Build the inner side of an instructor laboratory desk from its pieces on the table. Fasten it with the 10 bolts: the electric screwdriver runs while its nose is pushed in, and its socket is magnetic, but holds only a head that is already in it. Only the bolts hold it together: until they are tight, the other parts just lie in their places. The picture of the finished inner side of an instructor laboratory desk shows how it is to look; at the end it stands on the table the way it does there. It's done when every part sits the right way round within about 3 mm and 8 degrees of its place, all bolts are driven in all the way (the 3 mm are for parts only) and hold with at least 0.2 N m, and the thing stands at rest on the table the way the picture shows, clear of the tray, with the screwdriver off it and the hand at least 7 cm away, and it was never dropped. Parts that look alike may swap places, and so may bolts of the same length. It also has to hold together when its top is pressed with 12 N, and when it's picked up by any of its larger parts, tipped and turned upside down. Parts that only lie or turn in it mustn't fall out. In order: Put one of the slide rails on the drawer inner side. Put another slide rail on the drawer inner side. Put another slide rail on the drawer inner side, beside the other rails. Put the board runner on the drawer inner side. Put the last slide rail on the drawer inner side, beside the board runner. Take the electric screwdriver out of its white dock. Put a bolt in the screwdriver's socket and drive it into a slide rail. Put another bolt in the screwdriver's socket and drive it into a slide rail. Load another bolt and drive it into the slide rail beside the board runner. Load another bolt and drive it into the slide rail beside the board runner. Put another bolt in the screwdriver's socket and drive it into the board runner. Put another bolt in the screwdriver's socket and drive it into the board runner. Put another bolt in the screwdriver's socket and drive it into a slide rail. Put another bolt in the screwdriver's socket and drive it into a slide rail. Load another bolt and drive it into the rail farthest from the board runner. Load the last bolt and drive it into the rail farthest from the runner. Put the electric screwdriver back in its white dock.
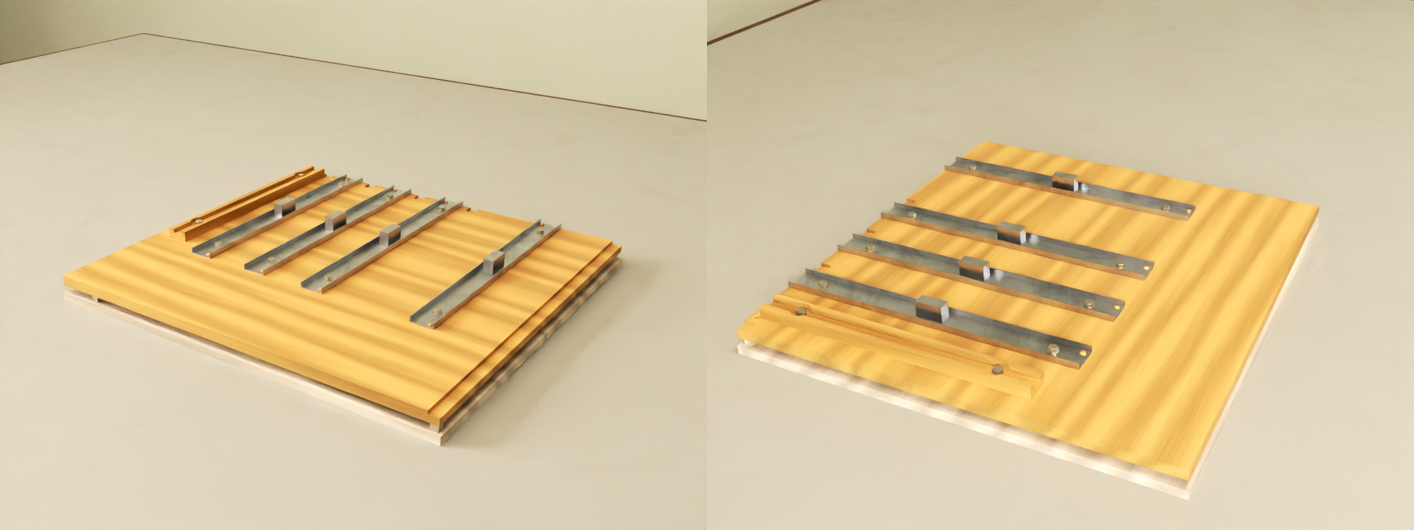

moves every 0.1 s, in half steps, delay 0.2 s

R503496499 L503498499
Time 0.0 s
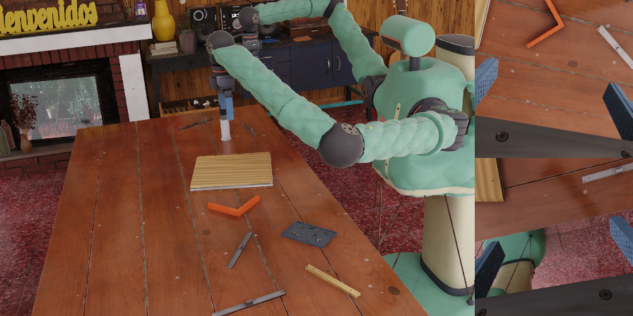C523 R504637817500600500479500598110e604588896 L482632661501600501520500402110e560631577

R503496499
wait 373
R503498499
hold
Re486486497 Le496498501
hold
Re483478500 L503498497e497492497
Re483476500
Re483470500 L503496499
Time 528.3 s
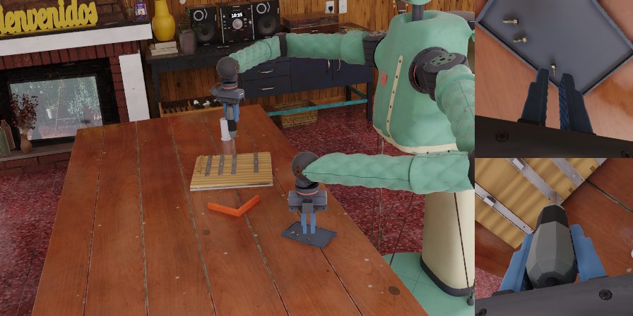C523 R480678775499600500416499555034e543626885 L538713607500600502599500489013e638633533

hold
hold
R502504501
R502506501
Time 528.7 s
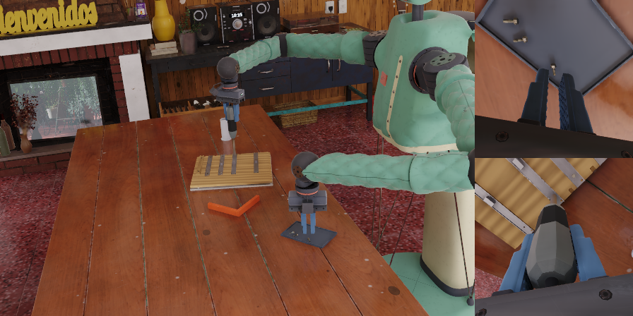C523 R480678775499600500416499555034e543626885 L538713607500600502599500489013e638633533

hold
hold
hold
hold
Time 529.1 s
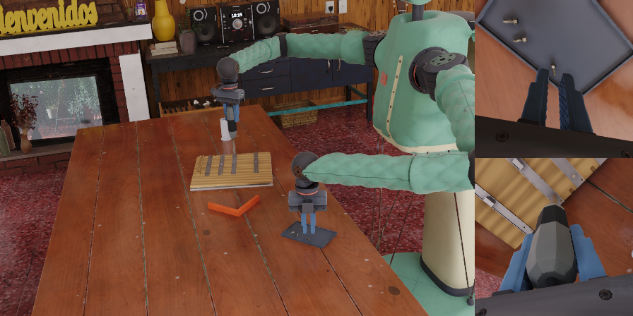C523 R480678775499600500416499555034e543626885 L538713607500600502599500489013e638633533

hold
hold
R504506501
hold
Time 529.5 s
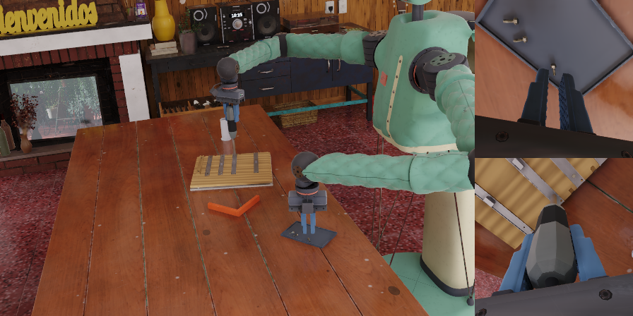C523 R480678775499600500416499555034e543626885 L538713607500600502599500489013e638633533

hold
hold
hold
hold
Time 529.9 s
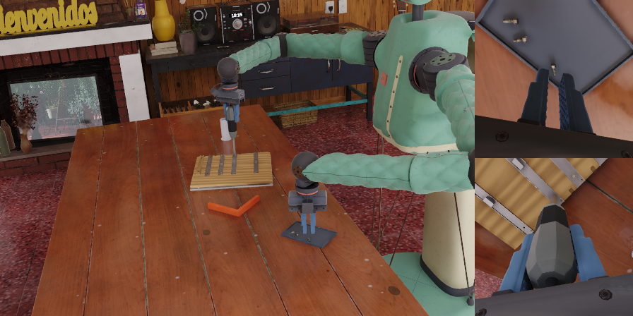C523 R480678775499600500416499555034e543626885 L538713607500600502599500489013e638633533

R502506501
hold
hold
hold
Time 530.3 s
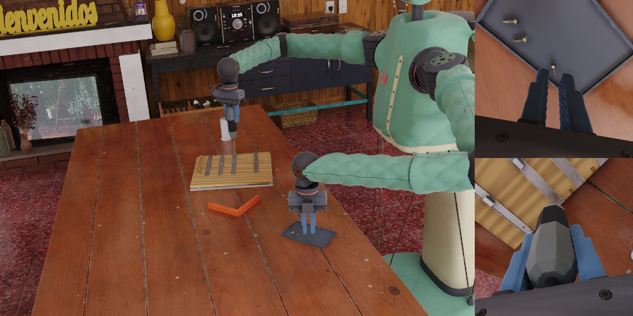C523 R480678775499600500416499554034e543626885 L538713607500600502599500489013e638633533

hold
hold
L501500503
L502504505
L501510509
